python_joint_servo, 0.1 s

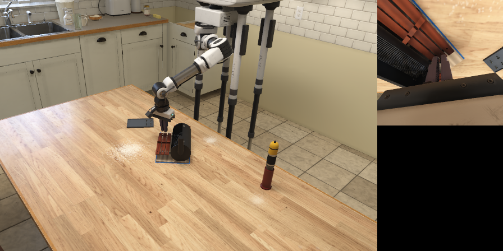R joints -63 101 118 88 71 69 -35, 718 217 78, -13 -4 -99, 30 -95 0, 6. Torso joints 683. Base. Camera 1571 1298 891, -60 -63 -50, -74 67 4
arm.servo_j([-1.093, 1.768, 2.066, 1.544, 1.245, 1.206, -0.611])
arm.gripper.move(0.006)
torso.move(0.683)
base.move(0.000, 0.000, 0.000)

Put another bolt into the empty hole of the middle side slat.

arm.servo_j([-1.091, 1.765, 2.069, 1.541, 1.248, 1.203, -0.611])
arm.gripper.move(0.004)
